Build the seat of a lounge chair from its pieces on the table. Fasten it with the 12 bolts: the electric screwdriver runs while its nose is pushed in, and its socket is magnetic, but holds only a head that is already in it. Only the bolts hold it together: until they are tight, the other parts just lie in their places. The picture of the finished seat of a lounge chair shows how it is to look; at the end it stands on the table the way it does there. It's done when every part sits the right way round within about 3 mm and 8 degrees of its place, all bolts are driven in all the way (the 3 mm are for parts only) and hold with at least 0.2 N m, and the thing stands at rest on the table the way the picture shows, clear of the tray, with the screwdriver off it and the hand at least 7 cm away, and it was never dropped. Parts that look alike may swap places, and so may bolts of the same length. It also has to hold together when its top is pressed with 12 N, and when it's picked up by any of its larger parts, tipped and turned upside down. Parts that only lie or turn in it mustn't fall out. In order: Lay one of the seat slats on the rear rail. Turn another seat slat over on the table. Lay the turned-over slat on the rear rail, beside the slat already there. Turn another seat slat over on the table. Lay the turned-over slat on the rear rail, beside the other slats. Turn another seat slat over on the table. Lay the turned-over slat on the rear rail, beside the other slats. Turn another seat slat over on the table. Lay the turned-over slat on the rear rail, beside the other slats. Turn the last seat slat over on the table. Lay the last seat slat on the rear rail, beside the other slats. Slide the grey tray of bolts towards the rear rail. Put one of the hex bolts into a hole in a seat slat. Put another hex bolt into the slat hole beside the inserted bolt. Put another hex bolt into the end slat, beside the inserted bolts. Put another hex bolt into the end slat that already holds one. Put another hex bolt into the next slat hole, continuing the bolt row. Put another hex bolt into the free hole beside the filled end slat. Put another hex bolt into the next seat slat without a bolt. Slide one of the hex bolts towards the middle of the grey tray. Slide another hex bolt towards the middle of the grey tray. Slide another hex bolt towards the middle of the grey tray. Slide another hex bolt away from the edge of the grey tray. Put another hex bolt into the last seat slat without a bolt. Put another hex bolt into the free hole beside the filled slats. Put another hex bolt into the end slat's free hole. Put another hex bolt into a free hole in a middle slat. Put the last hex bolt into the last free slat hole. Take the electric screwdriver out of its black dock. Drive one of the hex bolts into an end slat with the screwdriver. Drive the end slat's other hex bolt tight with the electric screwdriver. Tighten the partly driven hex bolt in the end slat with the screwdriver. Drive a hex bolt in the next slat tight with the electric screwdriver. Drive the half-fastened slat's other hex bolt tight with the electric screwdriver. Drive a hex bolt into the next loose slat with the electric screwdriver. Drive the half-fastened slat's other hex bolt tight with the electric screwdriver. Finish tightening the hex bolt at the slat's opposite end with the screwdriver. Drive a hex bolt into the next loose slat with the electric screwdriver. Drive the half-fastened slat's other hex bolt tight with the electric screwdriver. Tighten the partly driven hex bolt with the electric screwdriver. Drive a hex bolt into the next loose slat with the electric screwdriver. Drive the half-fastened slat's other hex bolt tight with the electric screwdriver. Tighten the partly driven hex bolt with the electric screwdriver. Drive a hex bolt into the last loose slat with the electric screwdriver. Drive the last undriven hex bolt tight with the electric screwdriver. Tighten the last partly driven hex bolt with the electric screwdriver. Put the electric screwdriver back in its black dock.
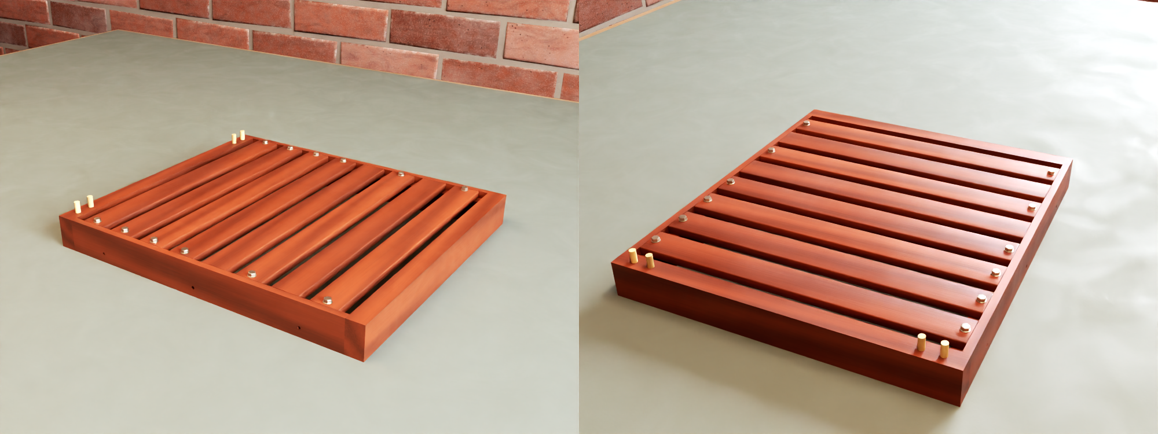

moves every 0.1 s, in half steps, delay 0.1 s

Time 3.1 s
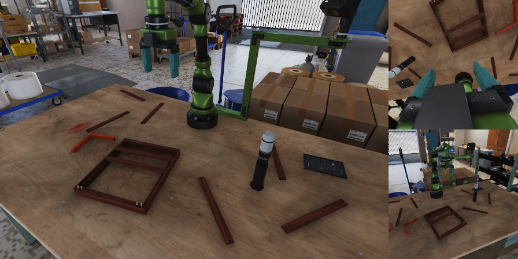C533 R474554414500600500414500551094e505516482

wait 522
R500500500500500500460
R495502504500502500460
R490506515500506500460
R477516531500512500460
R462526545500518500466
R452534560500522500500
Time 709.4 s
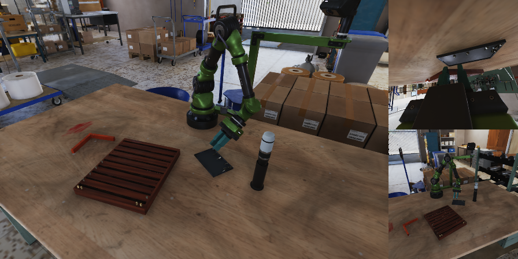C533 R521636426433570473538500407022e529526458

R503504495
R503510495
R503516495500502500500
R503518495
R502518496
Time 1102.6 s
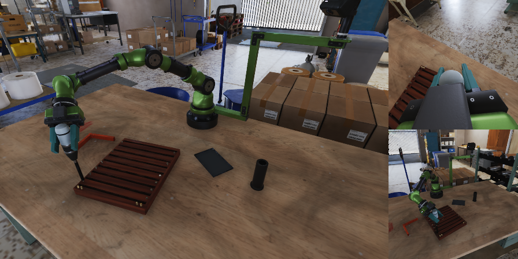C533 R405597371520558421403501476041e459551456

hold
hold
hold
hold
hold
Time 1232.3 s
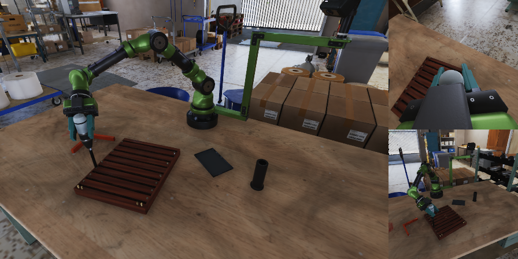C533 R411598386520558421403500475041e463538467

R501510498
hold
hold
hold
hold
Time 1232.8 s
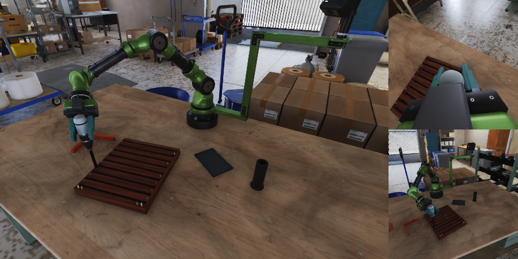C533 R411598386520559422403500475041e463538467

R500506500
hold
hold
hold
hold
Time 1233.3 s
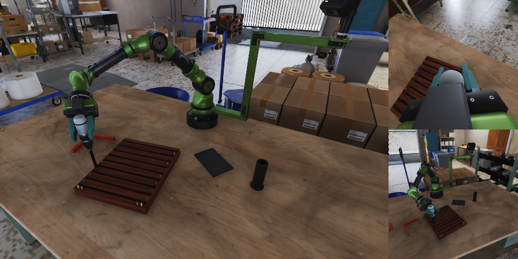C533 R411598386520558421403500475041e463538467

hold
hold
hold
R500506500
hold
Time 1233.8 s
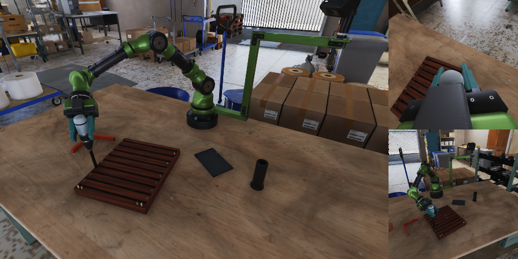C533 R411598386520558421403500475041e463539467

hold
R500504500
R500502500
R500500500
R500500500
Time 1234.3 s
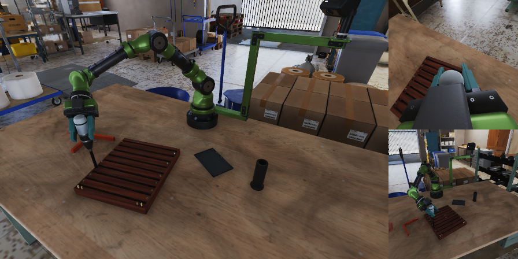C533 R411598386520558421403500475041e463539467

R501498503
hold
R500498500
hold
hold
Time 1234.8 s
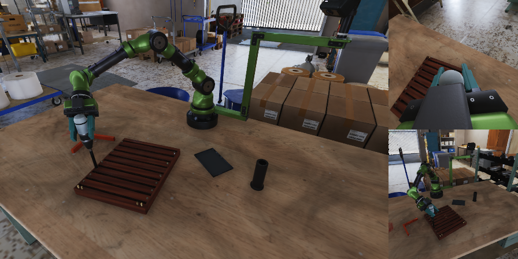C533 R411598387520558421403500475041e463538467

hold
hold
hold
hold
hold
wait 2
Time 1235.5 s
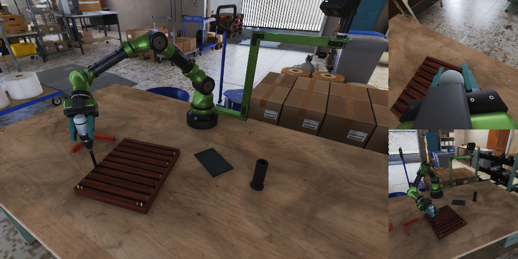C533 R411598387520558421403500475041e463538467

hold
hold
hold
hold
R500500500
R500502500
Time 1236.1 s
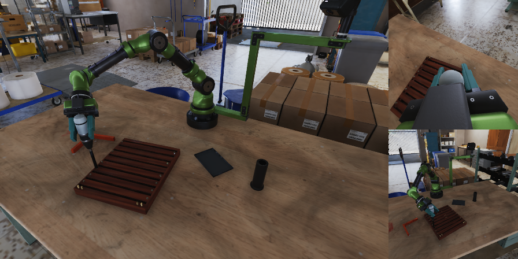C533 R411598387520558421403500475041e463538467

R500504500
R500506500
R500508500
R500510500
R500510500
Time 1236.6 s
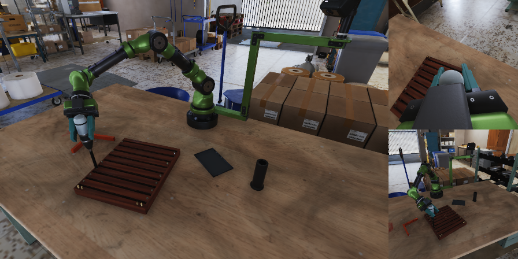C533 R411598386520558421403500475041e463539467

hold
hold
hold
hold
R502508501
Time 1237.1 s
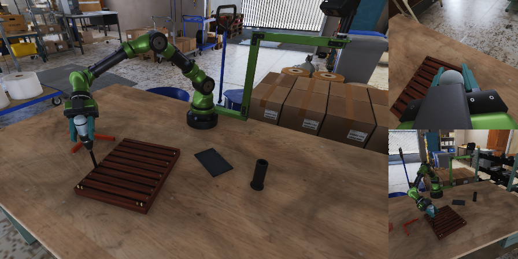C533 R411599386520558421403500475041e463539467

hold
R500508500
R500510500
hold
hold
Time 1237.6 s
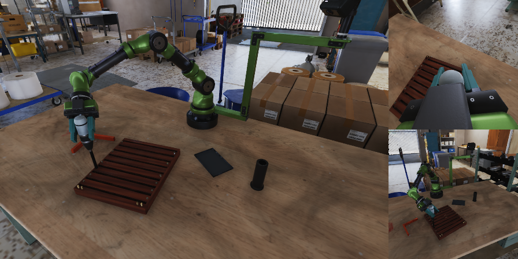C533 R411599386520558421403500475041e463539467

hold
R500510500
hold
hold
hold
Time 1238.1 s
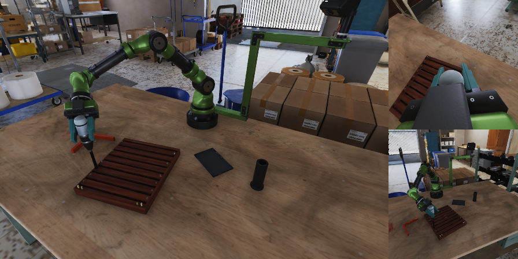C533 R411599386520558421403500475041e463539467

hold
hold
R501510498
hold
hold
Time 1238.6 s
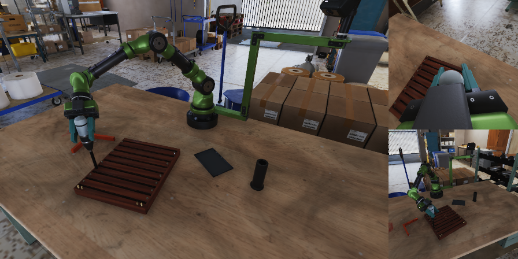C533 R411600386521559422403500475041e463539467

R500508500
hold
hold
hold
hold
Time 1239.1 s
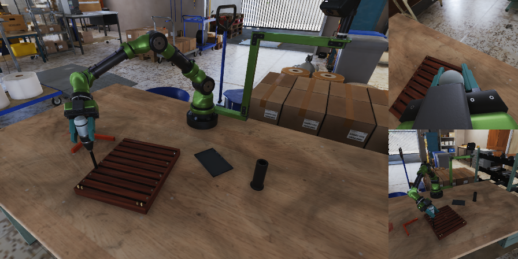C533 R411599386520558421403500475041e463539467

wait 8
R500506500
R502504501
R502500501
R504498502500500500500
R510500498502500505500
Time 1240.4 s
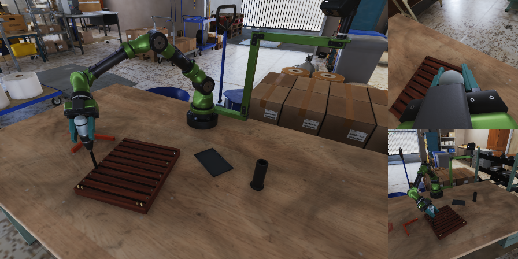C533 R411599386520558421403500475041e463538467

R520504497504500514500
R532508492505500521500
R537510490506500526500
R540512489507500529500
R540514492507500529500
